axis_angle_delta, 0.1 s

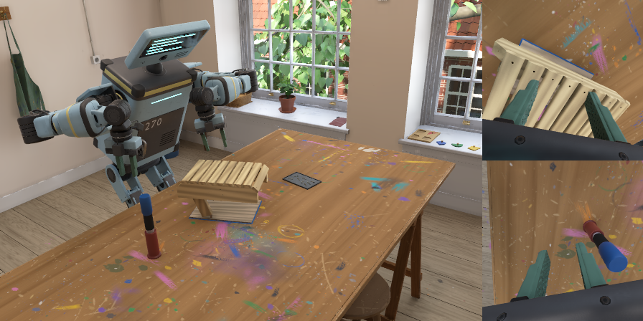R 424 -428 279, 0 0 -100, 91 41 0, 35. L 449 -22 238, 16 11 -98, 75 63 19, 62. Base. Camera 1550 -1178 868, -59 70 -40, 78 62 -6

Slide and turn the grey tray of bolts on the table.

right position: 0.0 0.0 0.0
left position: 2.6 4.4 -0.3; rotation: -0.22 0.18 0.96 5.2; gripper: 6.6
base: 0.0 0.0 0.0
